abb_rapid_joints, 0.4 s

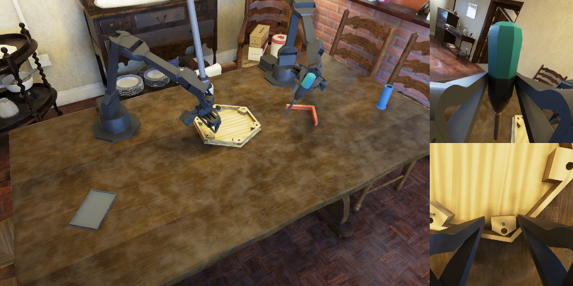R joints 47 17 101 10 55 -54, 335 -131 813, -3 19 -98, 100 9 -1, 47. L joints 21 7 118 131 48 59, 497 185 1009, 58 -81 1, -76 -54 37, 34. Camera 1238 -594 1619, -66 35 -66, 47 88 0
T_ROB_R: MoveAbsJ [46.9,17.5,101.0,10.4,54.9,-53.9], vmax, fine, tool0;
T_ROB_R: g_MoveTo 46.8;
T_ROB_L: MoveAbsJ [20.6,6.8,118.4,131.3,47.8,59.5], vmax, fine, tool0;
T_ROB_L: g_MoveTo 33.9;

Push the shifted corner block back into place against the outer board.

T_ROB_R: g_MoveTo 46.9;
T_ROB_L: MoveAbsJ [19.6,6.8,117.9,131.2,47.6,59.7], vmax, fine, tool0;
T_ROB_L: g_MoveTo 23.5;
